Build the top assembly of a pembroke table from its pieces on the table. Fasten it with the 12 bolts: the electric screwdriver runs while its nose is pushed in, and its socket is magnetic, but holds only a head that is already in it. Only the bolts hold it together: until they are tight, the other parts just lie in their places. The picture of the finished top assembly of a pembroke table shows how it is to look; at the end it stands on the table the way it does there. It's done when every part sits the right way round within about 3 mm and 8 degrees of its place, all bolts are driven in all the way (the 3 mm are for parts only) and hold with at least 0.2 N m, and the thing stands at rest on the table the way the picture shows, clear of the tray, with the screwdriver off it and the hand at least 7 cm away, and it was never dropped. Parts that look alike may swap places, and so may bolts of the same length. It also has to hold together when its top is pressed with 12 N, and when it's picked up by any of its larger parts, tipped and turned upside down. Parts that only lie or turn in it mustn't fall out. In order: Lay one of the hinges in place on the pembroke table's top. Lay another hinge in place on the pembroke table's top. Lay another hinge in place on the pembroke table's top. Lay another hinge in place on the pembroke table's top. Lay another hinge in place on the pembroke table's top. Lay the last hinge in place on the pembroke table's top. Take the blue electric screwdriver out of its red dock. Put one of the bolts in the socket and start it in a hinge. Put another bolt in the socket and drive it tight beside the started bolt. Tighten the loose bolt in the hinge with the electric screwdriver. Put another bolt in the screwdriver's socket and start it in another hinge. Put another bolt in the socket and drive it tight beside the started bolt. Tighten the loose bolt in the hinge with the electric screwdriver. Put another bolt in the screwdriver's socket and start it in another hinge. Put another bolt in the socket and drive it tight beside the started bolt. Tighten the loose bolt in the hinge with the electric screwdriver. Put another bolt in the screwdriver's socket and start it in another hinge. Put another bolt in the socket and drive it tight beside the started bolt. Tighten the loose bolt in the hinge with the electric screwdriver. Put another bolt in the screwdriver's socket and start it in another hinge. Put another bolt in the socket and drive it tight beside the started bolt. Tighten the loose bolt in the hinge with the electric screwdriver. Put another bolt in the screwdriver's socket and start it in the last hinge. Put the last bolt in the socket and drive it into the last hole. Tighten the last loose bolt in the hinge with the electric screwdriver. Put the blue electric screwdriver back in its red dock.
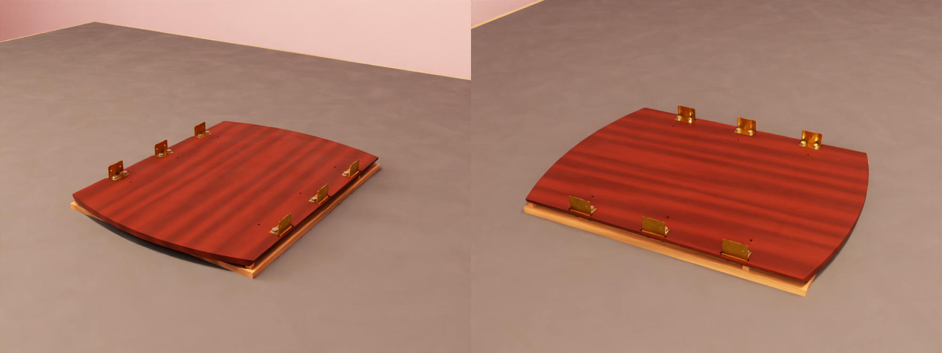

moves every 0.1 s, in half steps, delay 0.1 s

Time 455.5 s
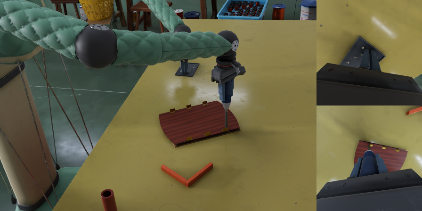C533 R550685542503600496425499434035e448593474 L516724672499600499401499488006e443609760

L511490526
L513494532
L513496532
L513496532e507496496
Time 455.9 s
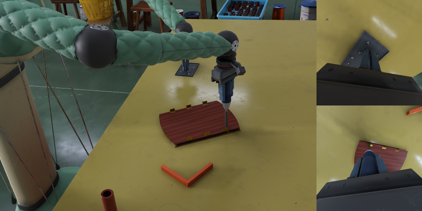C533 R550685542503600496425499434035e448593474 L518723677499600499401499488006e442607761

L512498528
L510504520
L503508510
L501506502
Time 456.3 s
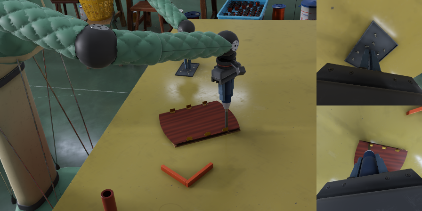C533 R550685542503600496425499434035e448593474 L521724683499600499401499488006e441606762

L498502499500500500514
L498500499500500500504
hold
hold
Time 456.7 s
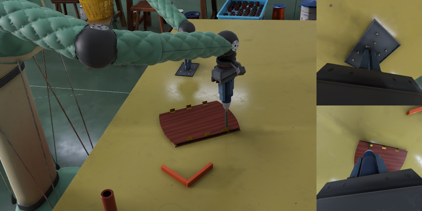C533 R550685542503600496425499434035e448593474 L521725683499600499401499488014e442606762

L498492499
L498488499
L498480501
L497470503
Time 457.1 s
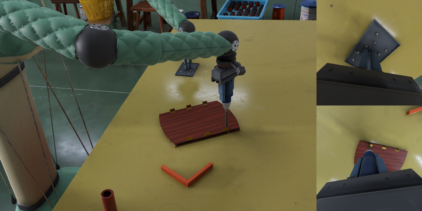C533 R550685542503600496425499434035e448593474 L521724683499600499401499488010e441606762

L496460507
L494456510
L497460511
L498470509
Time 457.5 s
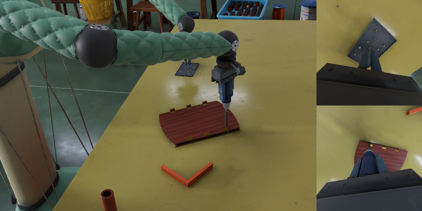C533 R550685542503600496425499434035e448593474 L521717685499600499401499488010e439602765

L497480505
hold
L498496501
hold
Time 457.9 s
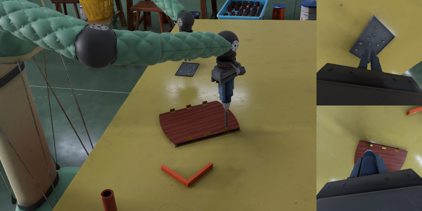C533 R550685542503600496425499434035e448593474 L521713686499600499401499488010e438600766

hold
hold
hold
hold
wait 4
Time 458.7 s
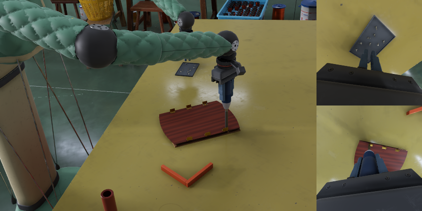C533 R550685542503600496425499434035e448593474 L521714686499600499401499488010e438600766

hold
hold
hold
hold
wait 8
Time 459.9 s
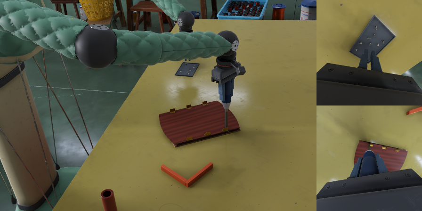C533 R550685542503600496425499434035e448593474 L521714686499600499401499488010e438600766

hold
hold
hold
hold
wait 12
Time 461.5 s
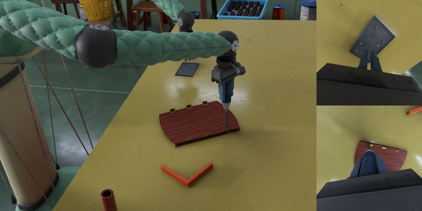C533 R550685542503600496425499434035e448593474 L521714686499600499401499488010e438600766

hold
hold
hold
hold
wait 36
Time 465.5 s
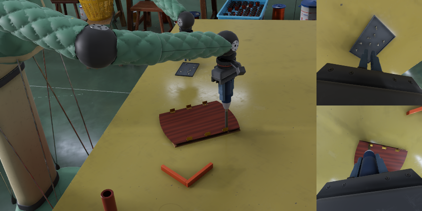C533 R550685542503600496425499434035e448593474 L521714686499600499401499488010e438600766

hold
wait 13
R496498501499500498500
R497500503498500499500
R495500512489500497500 L498502499
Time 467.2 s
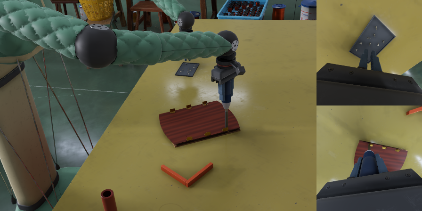C533 R550685542503600495425499434035e448593474 L521713686499600499401499488010e438600766

R491500521481500493500 L498512499
R489500528477500492500 L498524499
R490502530475500492500 L498532499501502498500
R489504528478500494500 L498532499
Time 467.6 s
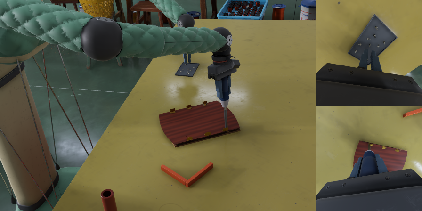C533 R549686547507598480424493435035e452590479 L521718687499600499401499488010e439602766

R489504526479500491500 L498530499500502500500
R489504522481500493500 L497522497
R491504519484500496500 L497514497
R493500512491500496500 L498508499e515510486
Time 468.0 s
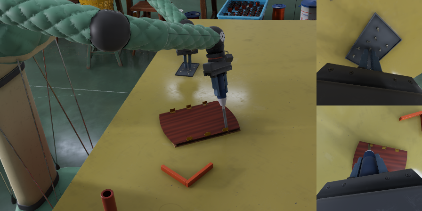C533 R547687552512593465424486437035e456588487 L521724686499600499401499489010e440605764

R493494506
R496490501 L498498499
R496492501500500500500
hold
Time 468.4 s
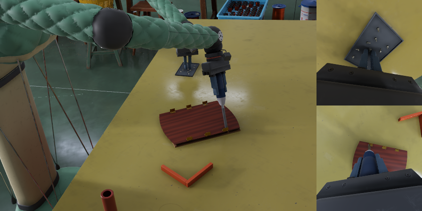C533 R546687554513592462424485437035e457587490 L521726686499600499401499489010e440605763

hold
hold
hold
hold
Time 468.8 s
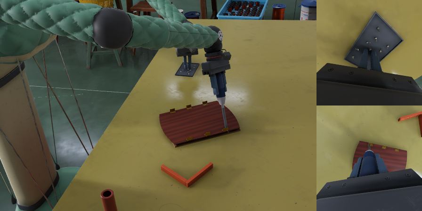C533 R546687554513592462424485437035e457587490 L521726686500600499401499489010e440605763

hold
hold
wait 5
L498496499500500500490
hold
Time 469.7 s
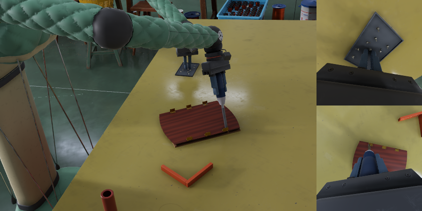C533 R546687554513592462424485437035e457587490 L521725686500600499401499489010e440605763

hold
hold
hold
hold
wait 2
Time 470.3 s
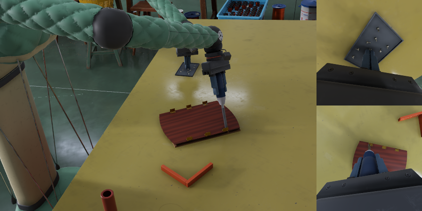C533 R546687554513592462424485437035e457587490 L521725686499600499401499489002e440605763

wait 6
L498494499
R496488501 L498488499
R495480505 L499482496498500501500
R491470519501496502500 L498472484490500503500
R484464533503494503500 L497462466481500507500
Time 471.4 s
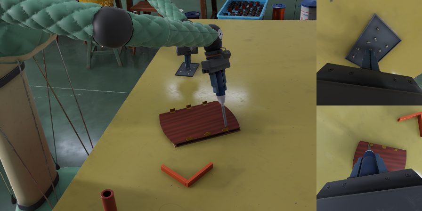C533 R546685555513592462424485437035e457586490 L521723686499600497401499489002e440605764

R478454550506490507500 L495454443468502511500
R474450563508486508500 L496452424457502516500
R468450577511482509500 L495456408445502519500
R464454587513480511500 L498460395437502521500
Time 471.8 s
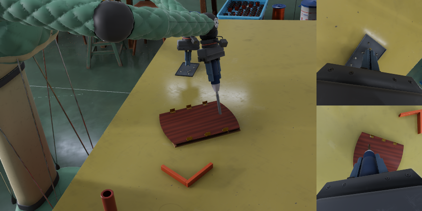C533 R542676567512594468431485430035e458583492 L520714672489595472401487492002e440604764

R464458587513478511500 L497468393436502522500
R462458589513478511500 L497472391434502523500e523568454
R462462589515478508500 L496478395436502522500
R462464594515476508500 L497482393436502522500
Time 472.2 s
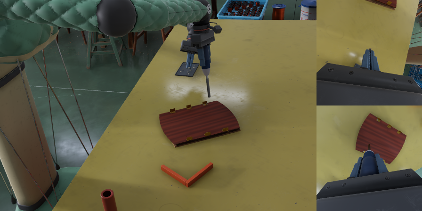C533 R535668586508597479444487418035e460580496 L520708650475570433405470504002e442612759

R460466594515476508500 L496488395437502521500
R460468594515476508500 L496490404443500518500
R461474592517476508500 L494492419454500515500
R463482585516478506500 L491492438468500511500
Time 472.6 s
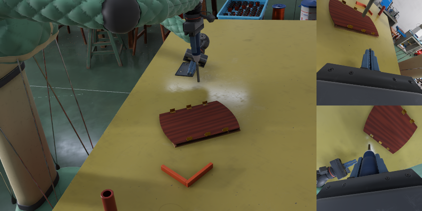C533 R527663606505599491460493409035e462581503 L520705630466532411410461520002e444631747

R468488571514482505500 L492492457481500505500
R477496550509488504500 L493492475492500502500e511520474
R486500531505492503500 L496492487
R492502515502496499500
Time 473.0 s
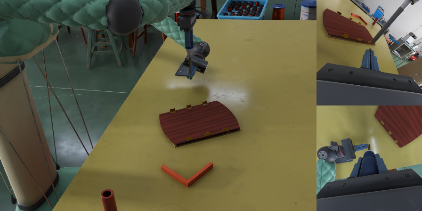C533 R522662621502600500471500404035e464584509 L519703622465520408412460525002e444639741

R497500503 L498498499
hold
hold
hold
hold
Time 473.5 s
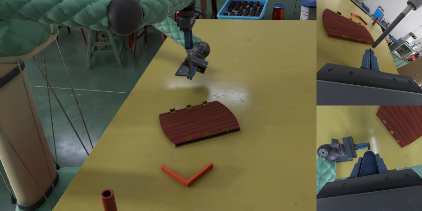C533 R521663622502600500472501404035e464585510 L519704621465520408412460525002e444639741

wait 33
L498492499
L498488499
L498486499
L498486499
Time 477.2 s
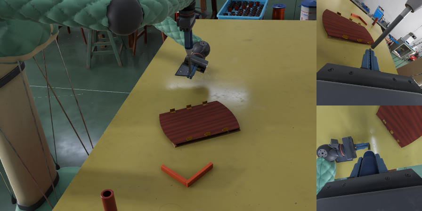C533 R521663622502600500472501404035e464585510 L519702621465520408412460525002e444639741

L496486499
L494488500
L494490500
L494492500499500498500
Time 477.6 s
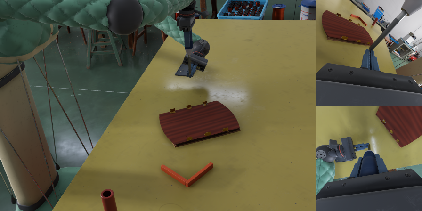C533 R521663622502600500472500404035e464585510 L519701621465520408412460525002e444638742

L496494499496500487500
L499496498490500472500
L501496498488500466500
R498498499501498498500 L503496497490500465500
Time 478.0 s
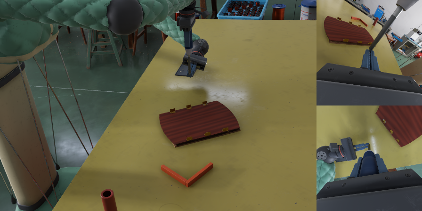C533 R521662622501600500473501404035e464585510 L519701622468521408407473526002e442638743

R498498499501472498500 L503496497491500467500
R498498501501436498500 L503494497490500472500e500514485
R498498501501410498500 L501494498493500481500
R498498501502404499500 L501494498
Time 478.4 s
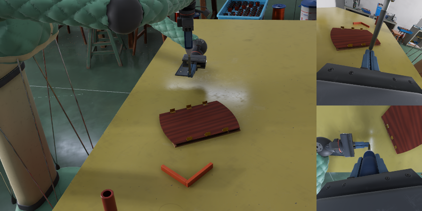C533 R522662622502600501503501400035e464584510 L520701621473522406404496527001e440640744

R498498499502458499500
R498496499502538499500 L499494498
R498496499502588499500
R496498499500602500500 L496494499
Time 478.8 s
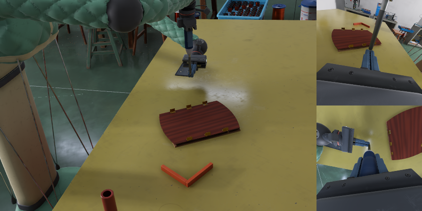C533 R522662622502600501511501401035e464583510 L520701621473522406404497527001e440640743

R496498499502602499500 L496494499499500498500
R496498499502600499500 L498494499
R498496499500598500500
R498498499500596500500
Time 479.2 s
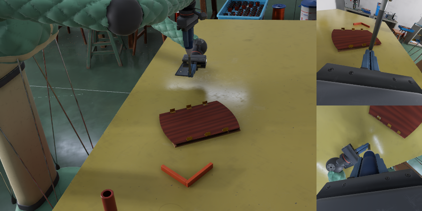C533 R521662621502600499441501419035e464585510 L520701621473522406404498527001e439640744

R498498499 L498496501
R496496499502496499500
R498494499500474500500
R498494499500484500500
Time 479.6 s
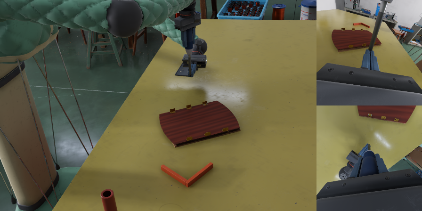C533 R521663621502600499422501437035e463586510 L520701621473522406404498527001e439640744

hold
hold
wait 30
L498498499500500500514
L498498499500500500508
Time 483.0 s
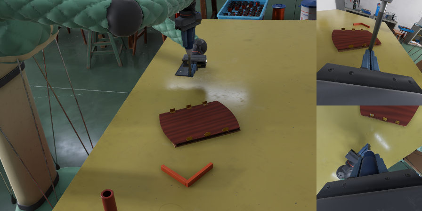C533 R521663621502600499425501434035e464586510 L520701621473521406404498527002e439640744

hold
hold
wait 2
R497494497
R497494490 L499496504499500498500
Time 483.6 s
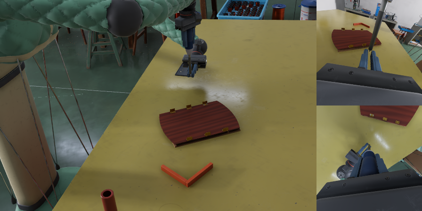C533 R521663621502600499425501434035e464586510 L520701621473521406404498527009e439641743

R499492480 L503496510500502494500
R504492462 L511492516501506481500
R511494441 L520488519501510465500
R520496422 L526484520500516446500
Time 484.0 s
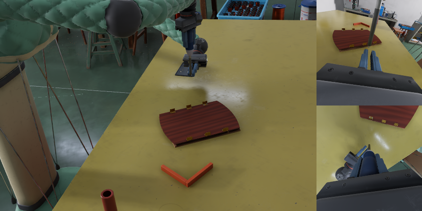C533 R522662617502600499425501434035e463586507 L521701623473523407404504529009e440640744

R524498408 L531480521500524432500
R528500405498500501500 L534476518499528423500e525494485
R528502405498500499500 L533478516498532418500
R530506405498500499500 L532478518497536416500
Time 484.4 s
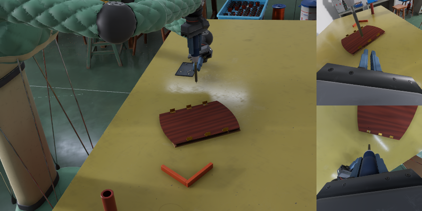C533 R527663599502600499425501434035e459585494 L528698628472536411422546543009e442638744

R529508401 L529482521499540415500e523494485
R528510405 L525484522500544419500
R528512405 L522484521501548421500
R530514405498500499500 L519488522501550423500
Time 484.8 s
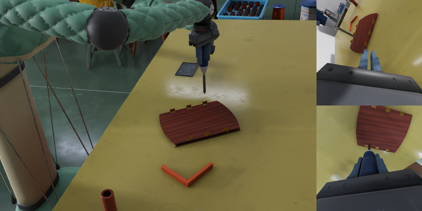C533 R534666579502600498425500434035e454585483 L534695633474551418477579557009e444635744

R530516405 L515492523503552427500
R528518405 L511492526503556427500e518492491
R524518408 L507494525504558431500
R523522417498500499500 L506496528504562432500
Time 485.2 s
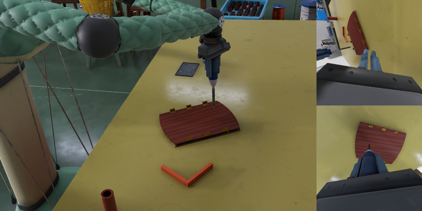C533 R541671558503600497425500434035e450586474 L538694638477566428544573553009e445632745

R519526433 L502500529505564436500
R513530451 L498500530506568438500
R509528464 L495502533506572440500e510488499
R502522483 L491506534507574442500
